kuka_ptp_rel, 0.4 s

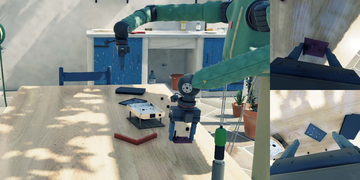R joints 87 43 -97 108 86 -82 65, 741 -146 212, 0 0 -100, 0 -100 0, 110. L joints 71 87 -97 110 79 -60 122, 581 616 67, 9 -4 -100, -99 -11 -9, 74. Torso joints 726. Camera 951 1983 593, -13 -96 -24, -99 13 2

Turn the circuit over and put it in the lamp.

R: PTP_REL {A1 -1.48, A2 -1.45, A3 2.69, A4 -3.04, A5 7.49, A6 -0.30, A7 -0.18}
L: PTP_REL {A1 -0.71, A2 1.02, A3 2.56, A4 6.32, A5 0.75, A6 9.81, A7 -4.48}
L: GRIP(69.8)
